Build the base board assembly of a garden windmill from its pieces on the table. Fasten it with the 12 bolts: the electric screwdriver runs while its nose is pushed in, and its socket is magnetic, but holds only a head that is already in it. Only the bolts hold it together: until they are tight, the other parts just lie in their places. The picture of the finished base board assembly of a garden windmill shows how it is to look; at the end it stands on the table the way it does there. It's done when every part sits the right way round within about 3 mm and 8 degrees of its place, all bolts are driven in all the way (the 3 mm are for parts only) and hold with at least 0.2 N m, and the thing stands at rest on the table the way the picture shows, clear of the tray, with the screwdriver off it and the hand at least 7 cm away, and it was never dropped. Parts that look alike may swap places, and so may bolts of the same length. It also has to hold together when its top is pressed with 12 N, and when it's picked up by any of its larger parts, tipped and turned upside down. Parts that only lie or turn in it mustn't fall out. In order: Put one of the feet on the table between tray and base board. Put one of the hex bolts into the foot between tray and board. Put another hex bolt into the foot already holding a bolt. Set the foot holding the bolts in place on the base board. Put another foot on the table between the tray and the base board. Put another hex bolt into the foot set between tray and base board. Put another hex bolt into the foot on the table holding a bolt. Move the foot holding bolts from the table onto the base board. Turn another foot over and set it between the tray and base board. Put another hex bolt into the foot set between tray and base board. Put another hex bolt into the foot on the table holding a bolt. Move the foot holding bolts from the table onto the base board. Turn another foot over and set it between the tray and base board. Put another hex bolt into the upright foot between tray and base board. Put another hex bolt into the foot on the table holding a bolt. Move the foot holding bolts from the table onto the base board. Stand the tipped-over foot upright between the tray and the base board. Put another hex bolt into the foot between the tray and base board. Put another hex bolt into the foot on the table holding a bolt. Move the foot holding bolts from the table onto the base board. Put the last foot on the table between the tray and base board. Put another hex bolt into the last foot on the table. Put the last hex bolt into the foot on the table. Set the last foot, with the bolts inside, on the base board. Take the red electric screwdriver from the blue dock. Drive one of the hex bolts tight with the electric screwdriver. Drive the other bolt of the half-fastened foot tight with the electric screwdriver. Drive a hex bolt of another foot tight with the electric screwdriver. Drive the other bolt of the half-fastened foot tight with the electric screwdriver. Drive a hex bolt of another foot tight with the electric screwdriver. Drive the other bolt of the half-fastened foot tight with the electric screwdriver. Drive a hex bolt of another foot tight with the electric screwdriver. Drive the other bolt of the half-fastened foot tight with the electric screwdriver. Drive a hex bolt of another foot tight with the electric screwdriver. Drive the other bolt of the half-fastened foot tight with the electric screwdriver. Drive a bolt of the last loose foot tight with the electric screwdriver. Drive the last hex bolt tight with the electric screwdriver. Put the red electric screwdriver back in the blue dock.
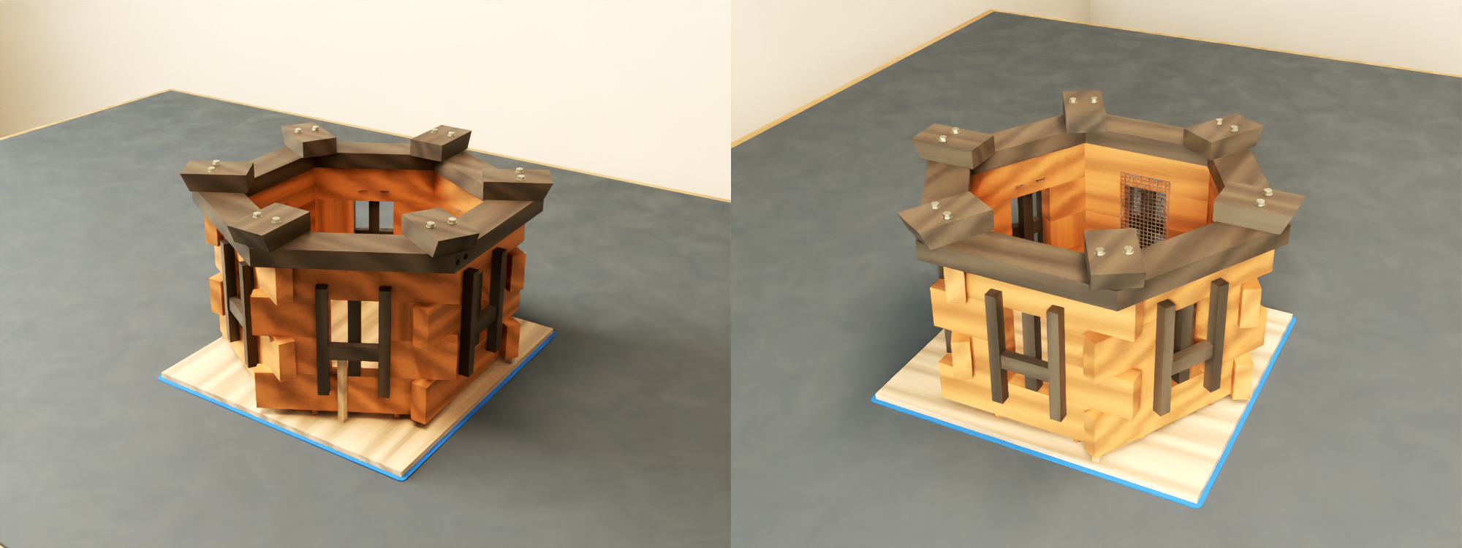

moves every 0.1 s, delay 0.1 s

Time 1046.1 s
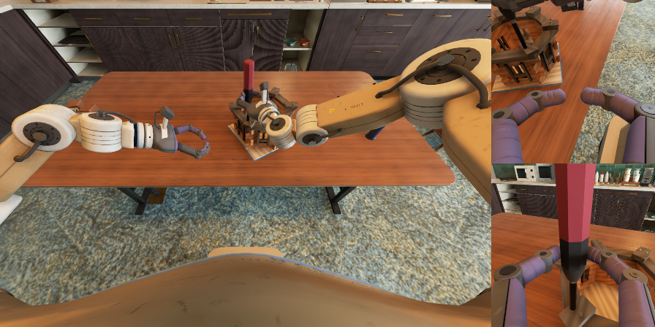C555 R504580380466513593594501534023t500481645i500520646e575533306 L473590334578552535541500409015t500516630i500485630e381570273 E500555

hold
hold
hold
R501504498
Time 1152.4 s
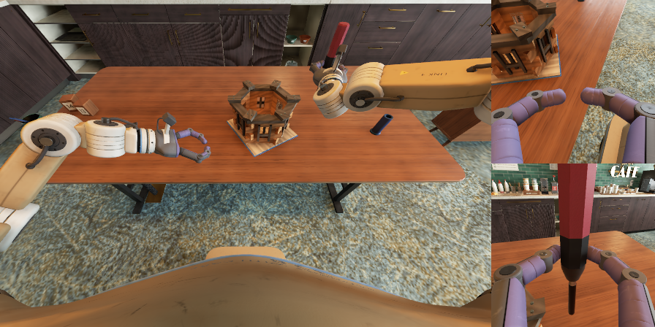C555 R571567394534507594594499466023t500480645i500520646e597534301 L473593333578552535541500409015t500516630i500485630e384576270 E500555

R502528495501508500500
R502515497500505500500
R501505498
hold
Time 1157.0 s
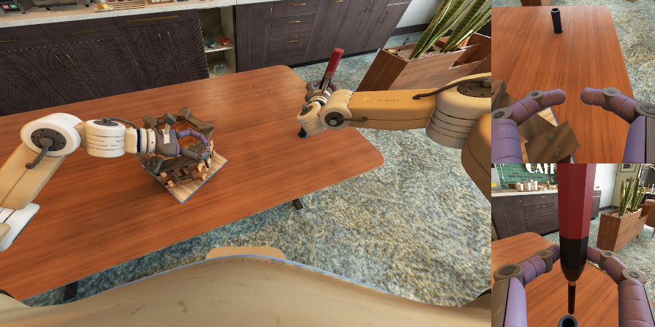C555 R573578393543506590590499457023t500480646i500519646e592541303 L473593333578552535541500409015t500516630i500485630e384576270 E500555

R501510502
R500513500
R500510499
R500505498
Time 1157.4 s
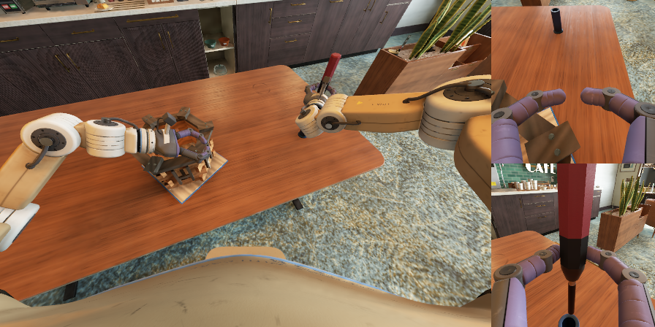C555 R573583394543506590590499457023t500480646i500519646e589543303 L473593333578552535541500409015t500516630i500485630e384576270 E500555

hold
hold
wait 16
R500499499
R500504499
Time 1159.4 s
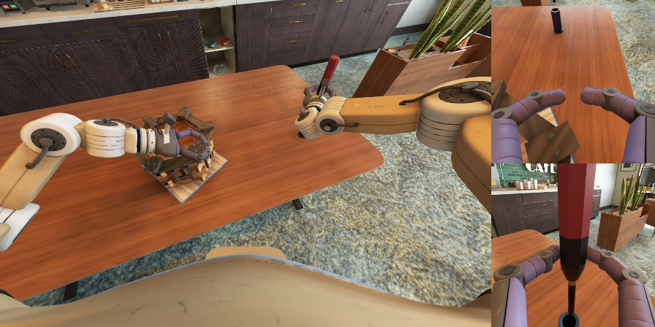C555 R573584394543506590590499457023t500480646i500519646e589543303 L473593333578552535541500409015t500516630i500485630e384576270 E500555

R500511500499500500500
R499520500
R499527500
R500532499
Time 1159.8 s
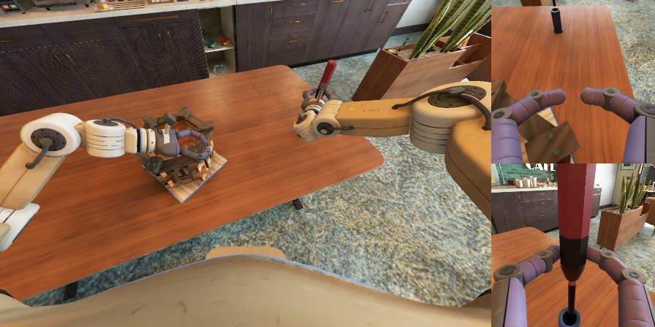C555 R573591395543507590590498457023t500480646i500519646e585548304 L473593333578552535541500409015t500516630i500485630e384576270 E500555

R501530498
R500525497
R500521497
R500518498
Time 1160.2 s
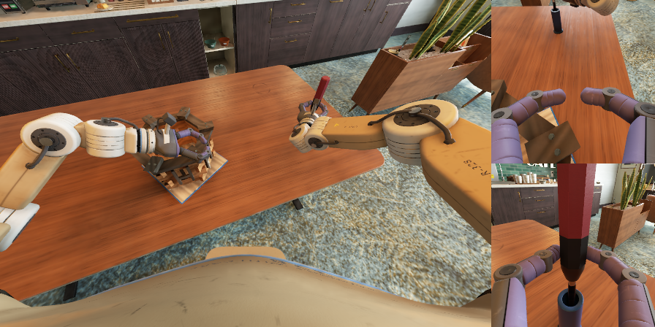C555 R572603395543507590590498457023t500480646i500519646e579555303 L473593333578552535541500409015t500516630i500485630e384576270 E500555

R500516498
R501513498
R501509498
R501504498
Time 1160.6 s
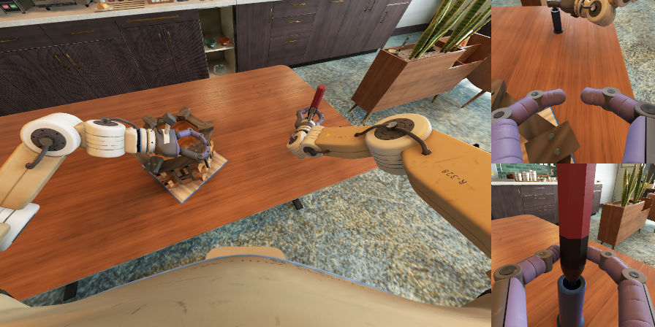C555 R573611395543507590590498457023t500480646i500519646e575561301 L473593333578552535541500409015t500516630i500485630e384576270 E500555

R500499499
hold
hold
hold
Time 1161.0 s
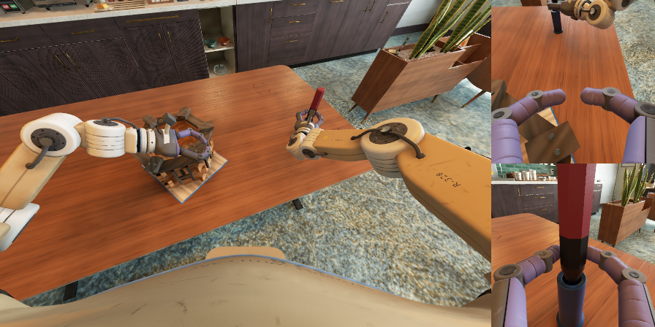C555 R572612395543507590590498457023t500480646i500519646e575561301 L473593333578552535541500409015t500516630i500485630e384576270 E500555

hold
R501498498
R501499498
R500501498
R500503498
R501504498
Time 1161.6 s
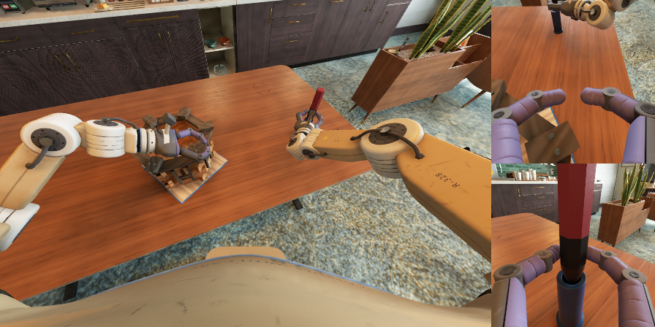C555 R572613395543507590590498457023t500480646i500519646e574562301 L473593333578552535541500409015t500516630i500485630e384576270 E500555

R501503499
R501503499
R500503498
R501498498
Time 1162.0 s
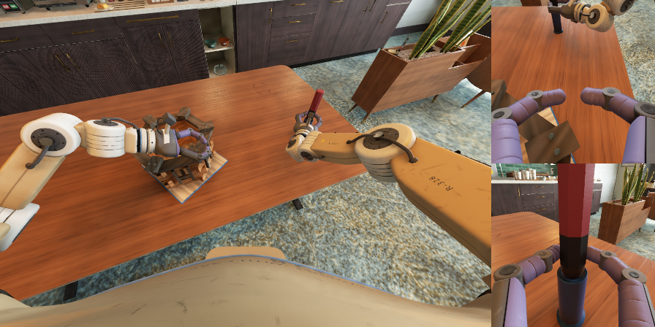C555 R572614395543507590590498457023t500480646i500519646e573564300 L473593333578552535541500409015t500516630i500485630e384576270 E500555

hold
hold
hold
hold
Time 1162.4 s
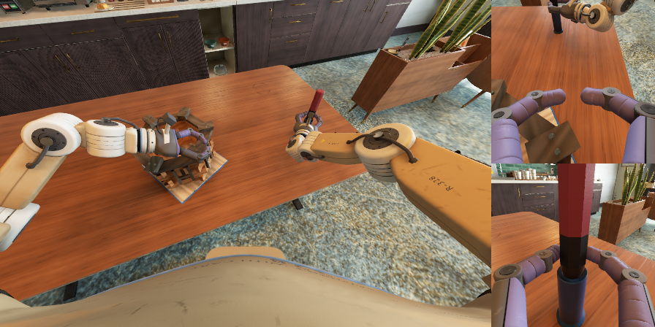C555 R572614395543507590590498457023t500480646i500519646e573564300 L473593333578552535541500409015t500516630i500485630e384576270 E500555

hold
hold
hold
hold
Ri500462479
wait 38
Rt500518493i500474488
Rt500504499i500493498
Rt500498500i500501500
Rt500497500i500503500
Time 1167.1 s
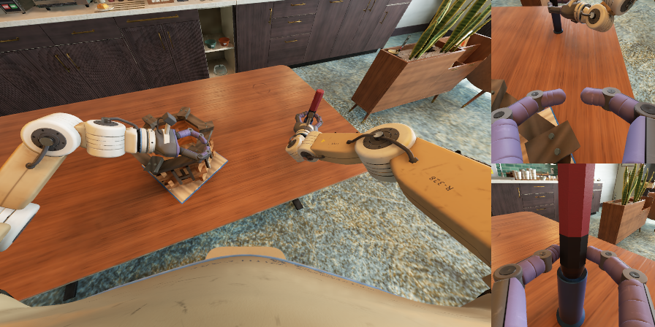C555 R572614395543507590590498457026t500478646i500521647e573564300 L473593333578552535541500409015t500516630i500485630e384576270 E500555

Rt500494500i500506500
Rt500481500i500520500
Rt500479500i500522500
Rt500485500i500516500
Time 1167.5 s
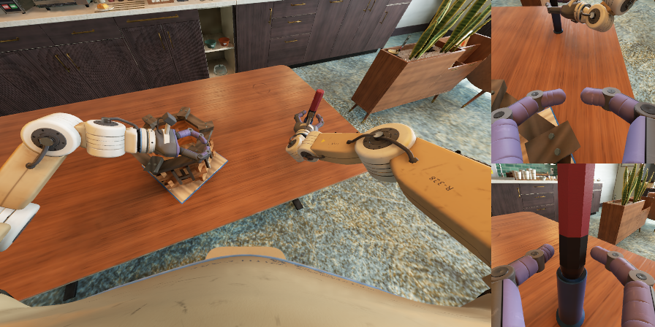C555 R572614395543507590590498457059t500461646i500537647e573564300 L473593333578552535541500409015t500516630i500485630e384576270 E500555

hold
Rt500499500
R500498497
R498498493
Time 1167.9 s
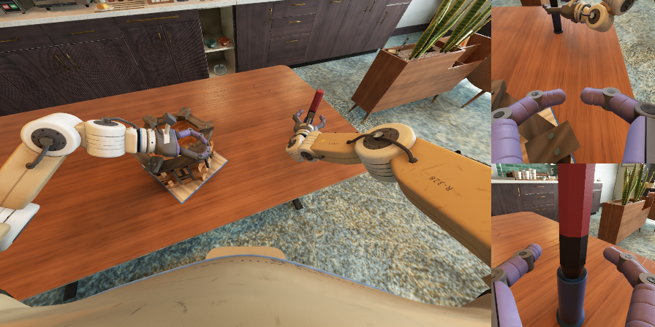C555 R572614395543507590590498457071t500455646i500543647e573563300 L473593333578552535541500409015t500516630i500485630e384576270 E500555

R496497486
R491496476
R487494468
R485495465
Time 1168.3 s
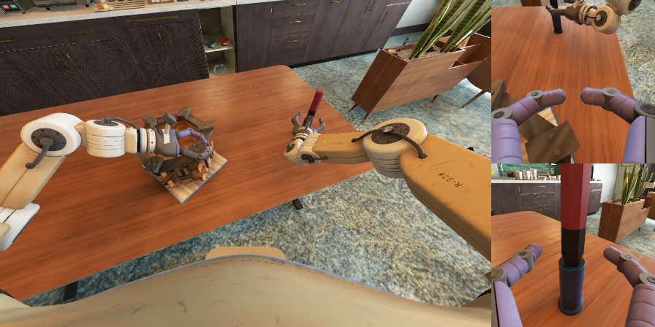C555 R568613385542507590591498458072t500455646i500544647e578560301 L473593333578552535541500409015t500516630i500485630e384576270 E500555

R486495468
R490496475
R495497484
R498498492
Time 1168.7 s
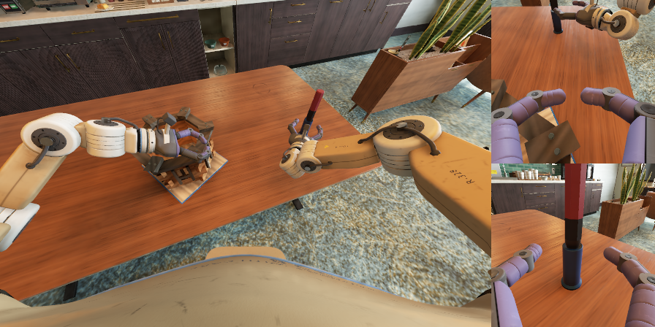C555 R564612376542507590591498458072t500455646i500544647e581560301 L473593333578552535541500409015t500516630i500485630e384576270 E500555

hold
hold
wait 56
R501498499
R500492500
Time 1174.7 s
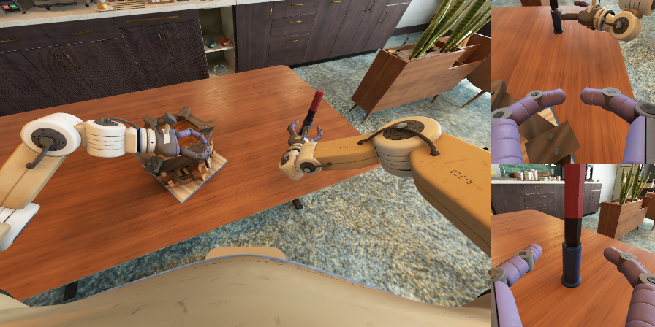C555 R564612376543507590590498457072t500455646i500544647e580560301 L473593333578552535541500409015t500516630i500485630e384576270 E500555

R499478501
R499462501
R500454500
R502458499e521480501
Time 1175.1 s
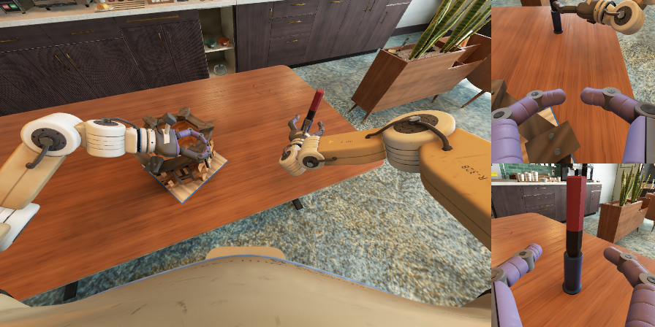C555 R563602376543507590590498457072t500455646i500544647e587554302 L473593333578552535541500409015t500516630i500485630e384576270 E500555

R502474498
R502489498
hold
hold
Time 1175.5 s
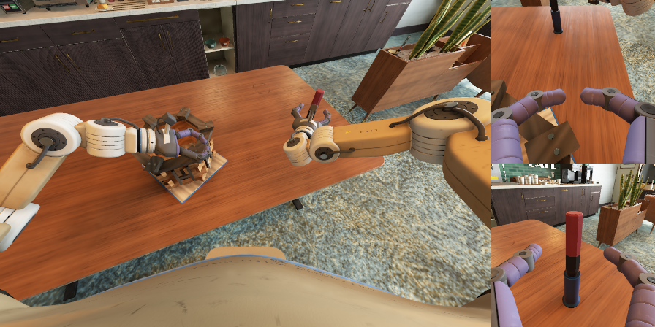C555 R563593376543508590590498457072t500455646i500544647e590550302 L473594333578552535541500409015t500516630i500485630e384576270 E500555

hold
hold
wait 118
L499495499
L496490498
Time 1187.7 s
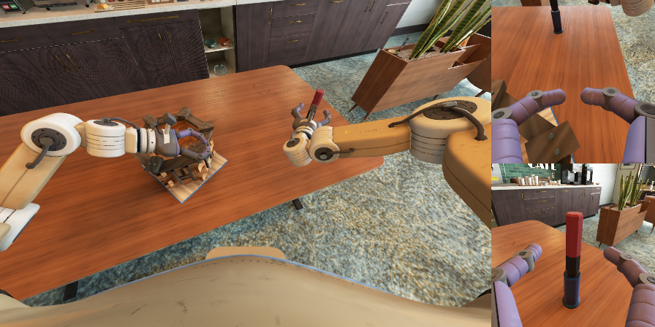C555 R563593376543507590590498457072t500455646i500544647e590550302 L473593333578552535541500409015t500516630i500485630e384576270 E500555

L491479499
L486469500
L482460501
L480457500
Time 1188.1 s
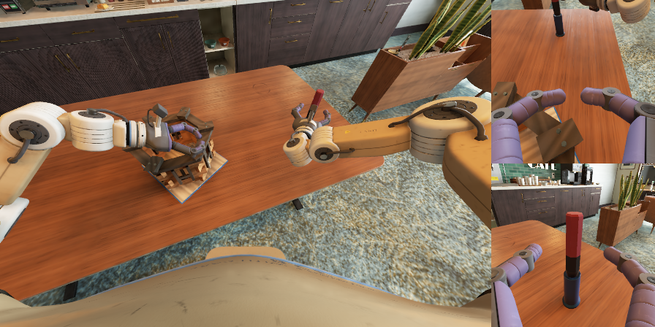C555 R563593376543507590590498457072t500455646i500544647e590550302 L467582333578552536542500409015t500516630i500485630e380569272 E500555

L480457499
L481460499
L485468498e490475502
L491479498
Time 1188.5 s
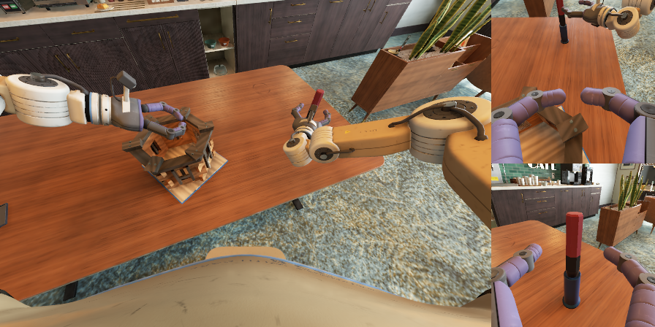C555 R563593376543507590590498457072t500455646i500544647e590550302 L460567333578552536542500409015t500516630i500485630e375559273 E500555

R501498499 L496488498
hold
hold
hold
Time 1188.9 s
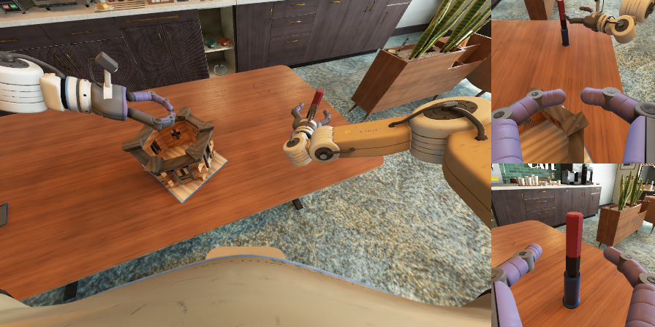C555 R563593376543507590590498457072t500455646i500544647e590550302 L458564333578552535542500409015t500516630i500485630e374557273 E500555

hold
hold
hold
hold
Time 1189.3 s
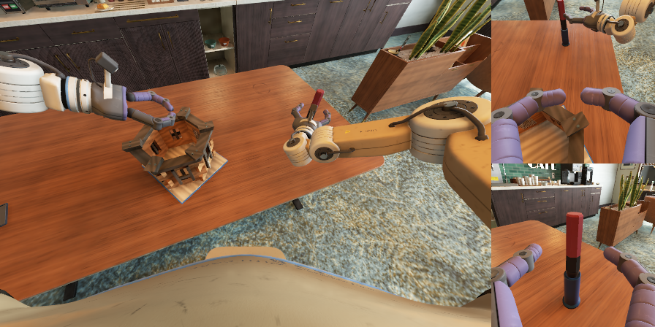C555 R563593376543507590590498457072t500455646i500544647e590550302 L458564333578552535541500409015t500516630i500485630e374557273 E500555

hold
hold
hold
hold
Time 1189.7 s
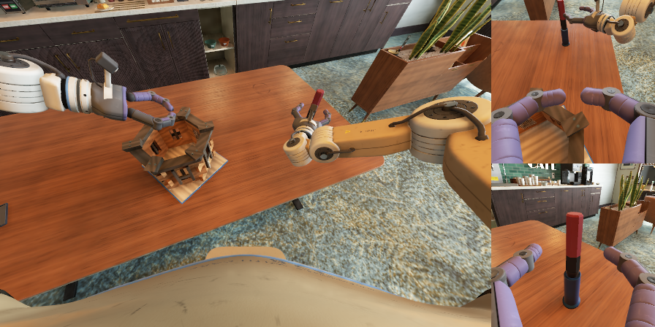C555 R563593376543507590590498457072t500455646i500544647e590550302 L458564333578552535541500409015t500516630i500485630e374557273 E500555

done
